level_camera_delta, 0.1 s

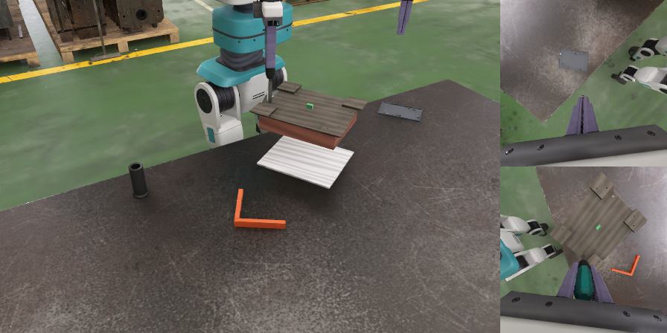R 54 484 1152, 1 100 0, 6 0 -100, 27. L 539 540 1556, 0 100 1, -99 0 16, 2. Base. Camera 802, 0 59 81, 100 0 0

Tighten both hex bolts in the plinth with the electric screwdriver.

R499502500500500501490 L500500500500500500498 B500500500
